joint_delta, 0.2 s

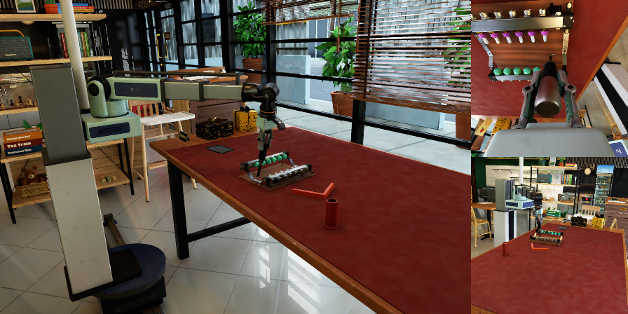R joints 48 88 150 150 8 -96 -144, 555 -523 166, 1 19 -98, -99 -10 -3, 29. Torso joints 685. Base. Camera -263 -1731 593, 46 83 -31, 87 -50 -4

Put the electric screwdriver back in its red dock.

R501501500500500499500471
